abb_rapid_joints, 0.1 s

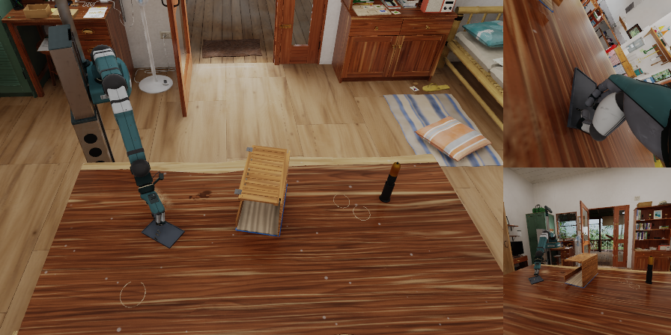R joints 86 78 56 3 -14, 117 -757 14, -14 -15 -98, 26 -96 11, 2, tips 17 34 106, 18 60 108, 6 43 74. Torso joints 666. Base. Camera 116 -1828 1282, 26 68 -69, 94 -35 1
MoveAbsJ [86.2,77.9,55.5,2.5,-14.4], vmax, fine, tool0;
g_MoveTo 2.3;
Set_thumb [17.3,34.3,105.9];
Set_index [18.1,59.7,107.9];
Set_middle [6.3,43.5,74.2];
Set_torso [666.2];
Set_base [0.0,0.0,0.0];

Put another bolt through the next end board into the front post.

MoveAbsJ [86.1,79.0,54.7,2.1,-14.3], vmax, fine, tool0;
g_MoveTo 2.6;
Set_thumb [17.3,34.1,106.0];
Set_index [17.8,59.7,107.6];
Set_middle [6.2,43.6,74.5];
